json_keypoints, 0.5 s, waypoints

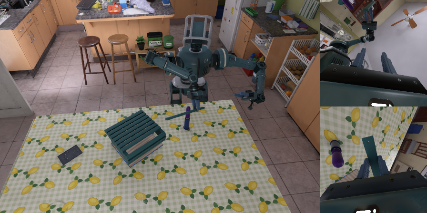R 495 -89 285, 54 7 -84, 74 44 51, 25. L 404 241 294, 7 -92 39, 61 35 71, 46. Base. Camera 1470 -436 1283, -72 7 -70, 12 99 -2
{"right": {"points": [430.5, -98.3, 385.5, 478.7, -99.4, 273.3, 512.2, -79.4, 296.7]}, "left": {"points": [395.4, 351.2, 247.5, 424.3, 252.7, 317.7, 384.1, 229.6, 271.2]}, "base": [0.0, 0.0, 0.000]}

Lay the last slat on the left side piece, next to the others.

{"right": {"points": [530.4, -260.0, 361.9, 548.3, -269.0, 243.2, 565.5, -258.7, 246.7]}, "left": {"points": [395.5, 350.9, 247.5, 424.4, 252.3, 317.7, 384.1, 229.3, 271.2]}}
